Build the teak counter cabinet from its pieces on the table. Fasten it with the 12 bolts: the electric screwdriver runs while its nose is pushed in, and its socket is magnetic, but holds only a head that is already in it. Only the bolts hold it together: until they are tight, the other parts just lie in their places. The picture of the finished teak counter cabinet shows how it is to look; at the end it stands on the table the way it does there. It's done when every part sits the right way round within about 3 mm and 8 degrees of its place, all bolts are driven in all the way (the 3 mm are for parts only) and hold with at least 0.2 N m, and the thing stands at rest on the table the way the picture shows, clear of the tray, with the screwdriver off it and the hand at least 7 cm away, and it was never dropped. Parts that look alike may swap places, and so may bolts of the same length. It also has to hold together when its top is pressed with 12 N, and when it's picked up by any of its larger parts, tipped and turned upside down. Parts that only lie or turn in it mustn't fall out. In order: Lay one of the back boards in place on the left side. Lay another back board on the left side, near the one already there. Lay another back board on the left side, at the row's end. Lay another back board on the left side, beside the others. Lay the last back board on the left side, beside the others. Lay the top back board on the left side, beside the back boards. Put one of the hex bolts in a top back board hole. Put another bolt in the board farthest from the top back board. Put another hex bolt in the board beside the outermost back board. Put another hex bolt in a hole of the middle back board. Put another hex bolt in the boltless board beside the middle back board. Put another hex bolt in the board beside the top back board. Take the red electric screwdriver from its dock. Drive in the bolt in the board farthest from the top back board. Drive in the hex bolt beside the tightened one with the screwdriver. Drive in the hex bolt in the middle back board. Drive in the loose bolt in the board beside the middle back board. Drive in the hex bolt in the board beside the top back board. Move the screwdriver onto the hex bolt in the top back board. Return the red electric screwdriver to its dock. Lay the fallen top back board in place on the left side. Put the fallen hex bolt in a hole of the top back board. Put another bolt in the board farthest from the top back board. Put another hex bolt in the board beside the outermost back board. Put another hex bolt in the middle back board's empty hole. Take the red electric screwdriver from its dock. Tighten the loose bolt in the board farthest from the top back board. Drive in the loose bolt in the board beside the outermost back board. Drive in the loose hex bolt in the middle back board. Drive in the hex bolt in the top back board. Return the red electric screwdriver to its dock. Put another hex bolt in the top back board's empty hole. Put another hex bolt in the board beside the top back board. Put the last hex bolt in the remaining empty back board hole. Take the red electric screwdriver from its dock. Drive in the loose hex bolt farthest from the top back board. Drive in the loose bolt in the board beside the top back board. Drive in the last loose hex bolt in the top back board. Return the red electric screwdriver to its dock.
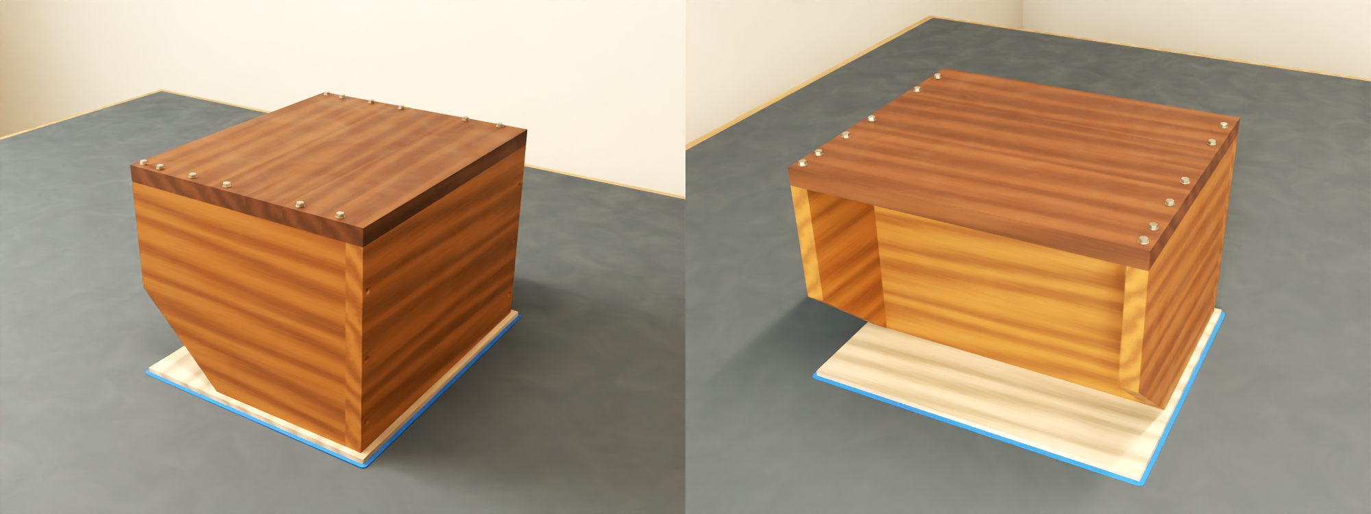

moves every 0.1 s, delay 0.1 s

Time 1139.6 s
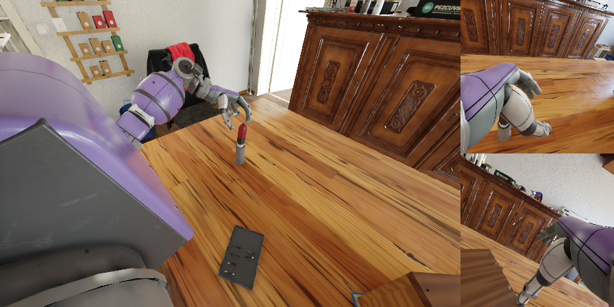C542 R644567230533585542567448553096t515487623i524605624m506606625r490541566e576569138 L508580375541571443421497439056t515489624i524418625m507418625r490460567e435567327 E552542

hold
hold
hold
L500499499
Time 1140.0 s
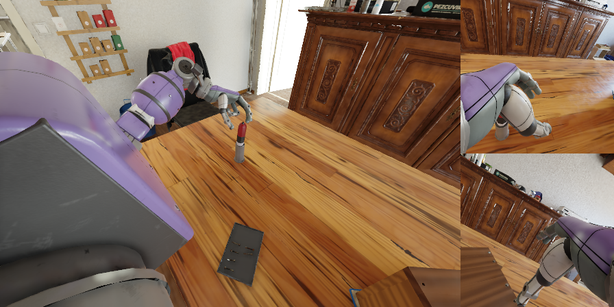C542 R644566229533585542567448553096t515487623i524605624m506606625r490541566e576569137 L508580375542571443421497438056t515489624i524418625m507418625r490460567e435567326 E552542

hold
hold
hold
hold
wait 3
